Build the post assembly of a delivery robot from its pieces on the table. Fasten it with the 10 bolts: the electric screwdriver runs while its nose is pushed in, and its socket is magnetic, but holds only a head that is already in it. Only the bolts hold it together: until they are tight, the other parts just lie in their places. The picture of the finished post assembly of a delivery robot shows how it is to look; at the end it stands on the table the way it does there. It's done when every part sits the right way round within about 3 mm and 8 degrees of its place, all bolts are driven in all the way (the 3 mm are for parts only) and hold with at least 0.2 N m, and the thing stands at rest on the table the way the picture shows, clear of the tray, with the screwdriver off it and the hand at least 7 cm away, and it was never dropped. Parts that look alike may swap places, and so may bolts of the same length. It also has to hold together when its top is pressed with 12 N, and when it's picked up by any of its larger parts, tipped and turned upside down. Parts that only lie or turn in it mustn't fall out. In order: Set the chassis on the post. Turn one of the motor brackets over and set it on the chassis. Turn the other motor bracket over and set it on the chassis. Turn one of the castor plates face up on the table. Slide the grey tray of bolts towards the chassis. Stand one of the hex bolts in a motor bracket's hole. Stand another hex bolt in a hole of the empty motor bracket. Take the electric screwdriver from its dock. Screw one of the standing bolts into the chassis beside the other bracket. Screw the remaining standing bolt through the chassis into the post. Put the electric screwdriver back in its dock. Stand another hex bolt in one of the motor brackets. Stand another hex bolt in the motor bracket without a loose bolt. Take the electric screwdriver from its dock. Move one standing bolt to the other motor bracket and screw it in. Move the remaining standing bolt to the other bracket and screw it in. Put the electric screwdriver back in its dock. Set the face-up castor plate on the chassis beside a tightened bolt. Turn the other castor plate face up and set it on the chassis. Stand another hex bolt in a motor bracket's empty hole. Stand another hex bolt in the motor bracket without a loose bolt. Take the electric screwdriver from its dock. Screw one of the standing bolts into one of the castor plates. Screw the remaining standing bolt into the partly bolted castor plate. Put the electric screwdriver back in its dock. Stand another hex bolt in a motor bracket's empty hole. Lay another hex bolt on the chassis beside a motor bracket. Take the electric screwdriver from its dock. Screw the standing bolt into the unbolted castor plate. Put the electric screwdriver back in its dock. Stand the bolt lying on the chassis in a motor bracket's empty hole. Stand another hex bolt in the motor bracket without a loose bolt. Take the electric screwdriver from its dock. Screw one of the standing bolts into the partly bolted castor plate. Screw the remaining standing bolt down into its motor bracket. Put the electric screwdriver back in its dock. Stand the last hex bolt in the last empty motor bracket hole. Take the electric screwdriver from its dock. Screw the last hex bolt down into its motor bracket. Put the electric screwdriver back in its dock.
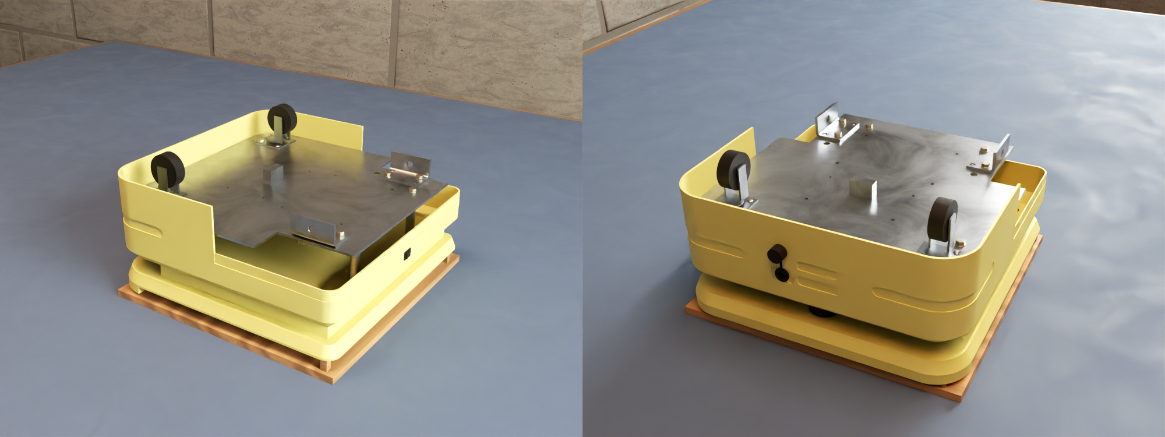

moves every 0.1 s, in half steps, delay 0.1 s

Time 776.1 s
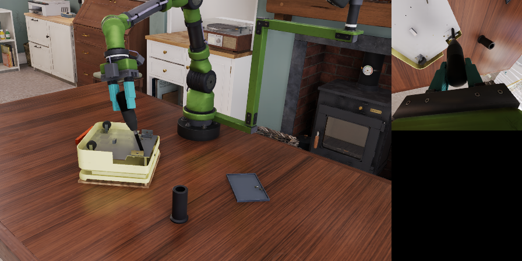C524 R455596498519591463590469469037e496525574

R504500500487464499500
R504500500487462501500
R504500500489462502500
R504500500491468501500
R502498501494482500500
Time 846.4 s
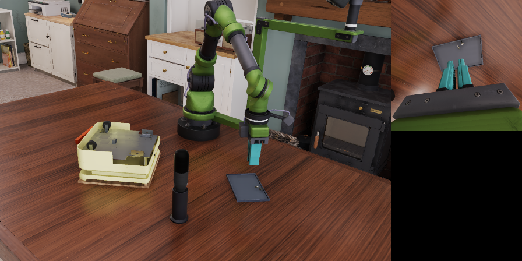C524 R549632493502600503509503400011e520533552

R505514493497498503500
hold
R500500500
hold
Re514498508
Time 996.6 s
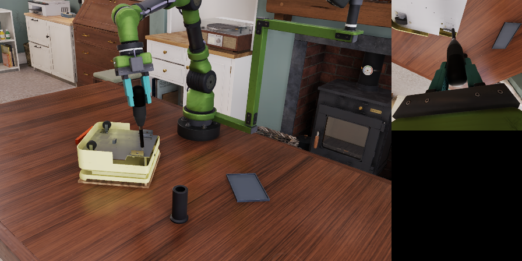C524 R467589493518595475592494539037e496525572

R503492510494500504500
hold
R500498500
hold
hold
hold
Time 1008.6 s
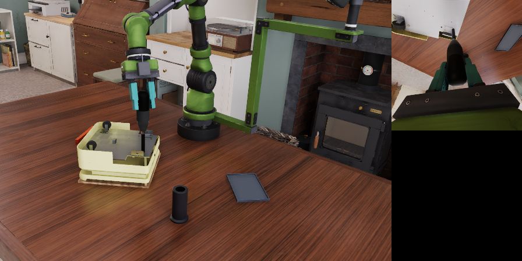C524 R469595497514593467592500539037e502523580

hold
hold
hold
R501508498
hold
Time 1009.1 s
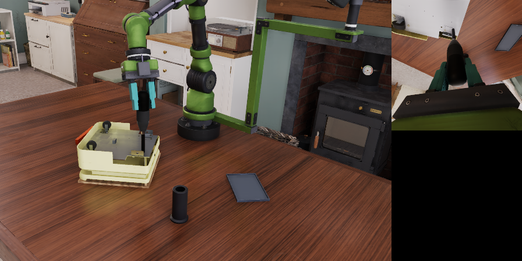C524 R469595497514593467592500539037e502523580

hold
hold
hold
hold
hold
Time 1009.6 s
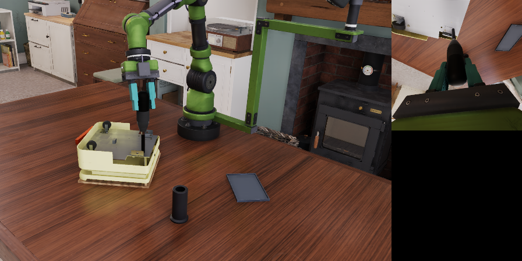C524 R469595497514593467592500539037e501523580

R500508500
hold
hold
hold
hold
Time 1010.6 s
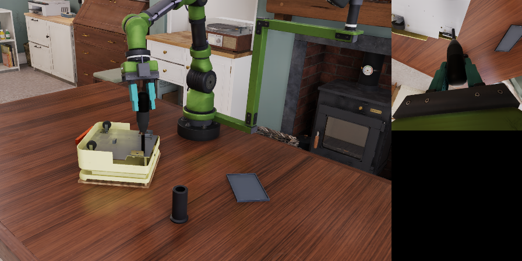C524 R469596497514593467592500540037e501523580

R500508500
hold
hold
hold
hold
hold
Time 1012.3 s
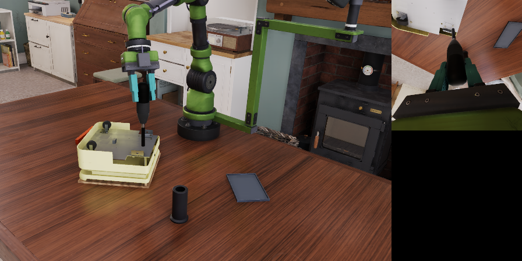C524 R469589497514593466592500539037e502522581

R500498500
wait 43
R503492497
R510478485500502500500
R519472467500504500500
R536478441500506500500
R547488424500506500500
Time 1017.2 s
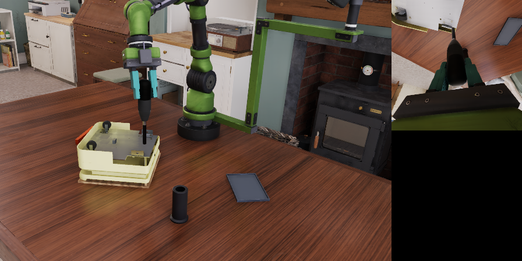C524 R471585494514593466593500538037e502523580

R552494415500506500500
R553496413500508500500
R554498411500508500500
R556500412500508500500
R553502413498508499500
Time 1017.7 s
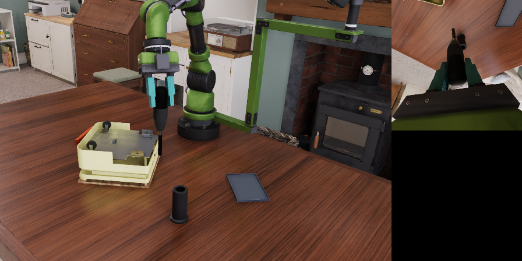C524 R484584472511594467595500532037e499527566

R551506417498508499500
R547514422500508500500
R537534437500506500500
R517564466
R504584491
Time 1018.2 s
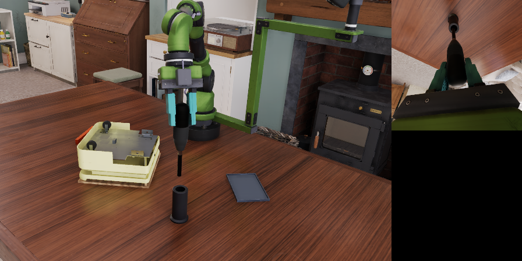C524 R497588451509594466597500525037e500536548

R499584502
R497570503
R497552503
R499532502
R502512501
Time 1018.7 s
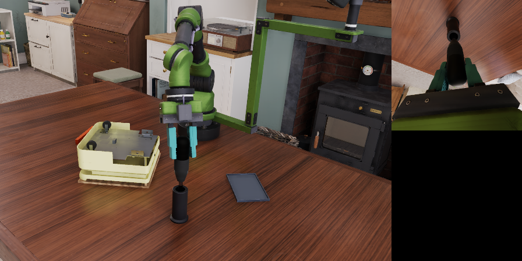C524 R497609450509593466597500525037e498538545

hold
hold
hold
R497498501
R497502501
R500504500
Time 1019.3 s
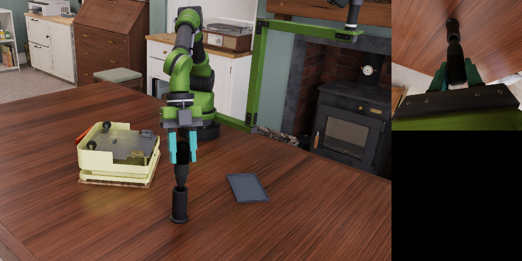C524 R497610450509593466597500525037e498539545

R502506501
R500506500
R500506500
R500506500
R500506500
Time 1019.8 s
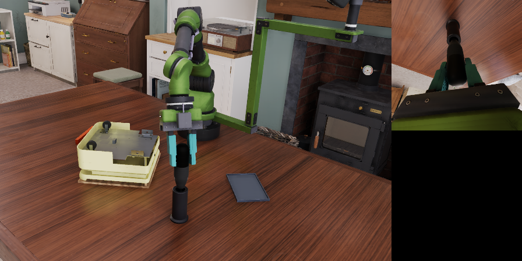C524 R498612450509593466597500525037e498539545

R500508500
R499508502
R499508502
R500506500
R500506500
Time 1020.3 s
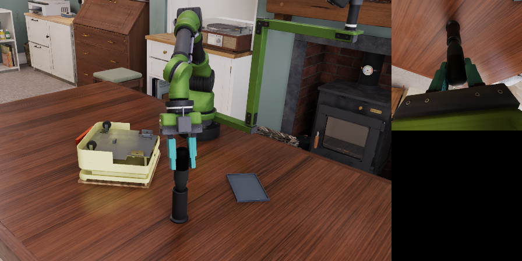C524 R497614450509593466597500525037e498539544

R500504500
R500504500
R500504500
R502504501
R500498500
hold
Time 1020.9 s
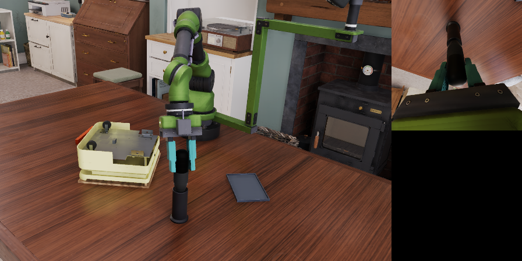C524 R497616450509594466597500525037e498540544

hold
hold
hold
hold
R500500500500500500523
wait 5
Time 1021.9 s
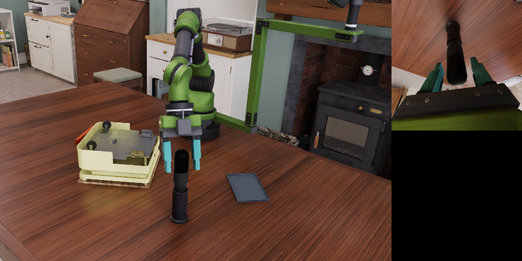C524 R497615450509594466597500525060e498540544

R500492500
R500470500
R500450500500498500500
R500442500
R500444500
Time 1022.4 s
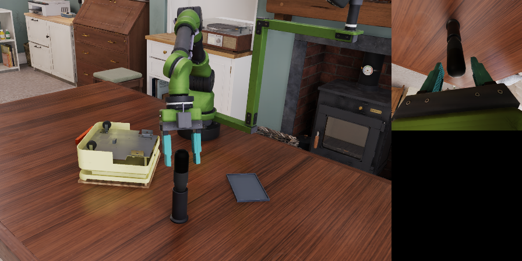C524 R497610450509594466597500526060e498539545

R500456500
R500472500
hold
hold
hold
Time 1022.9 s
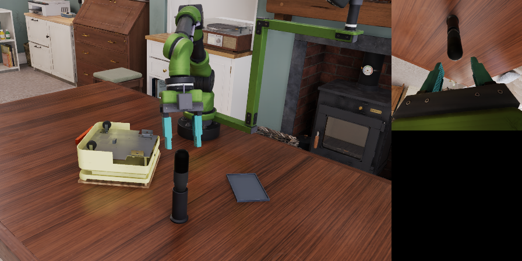C524 R497600450509594466597500526060e499537547

hold
hold
hold
hold
hold
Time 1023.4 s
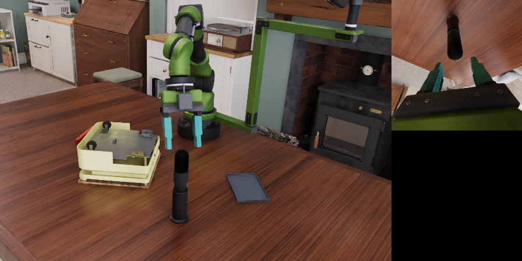C524 R497600450509594466597500526060e499537547

hold
hold
hold
hold
hold
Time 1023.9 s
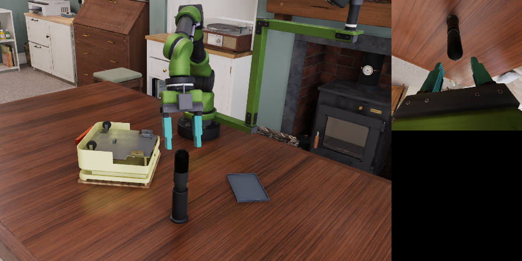C524 R497600450509594466597500526060e499537546

done
